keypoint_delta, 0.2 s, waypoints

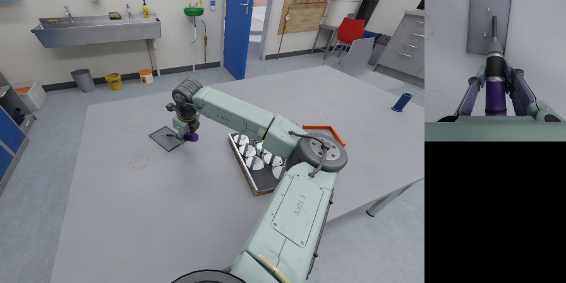R -108 482 559, -16 94 31, 59 -16 79, 32. Base. Camera 543, 0 67 74, 100 0 0

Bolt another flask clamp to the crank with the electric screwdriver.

R491501508509498507495502489 B500500500
